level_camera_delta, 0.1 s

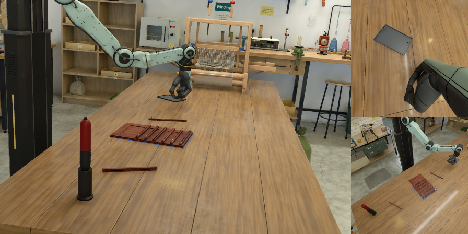R 20 510 2146, -52 78 -34, 56 62 55, 0, tips 23 49 128, 25 64 130, 8 54 76, -14 52 68. Base. Camera 566, 2 28 96, 100 -7 0

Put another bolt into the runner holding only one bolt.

R506504458516477505500t500504498i501496498m500500500r500500500 B500500500
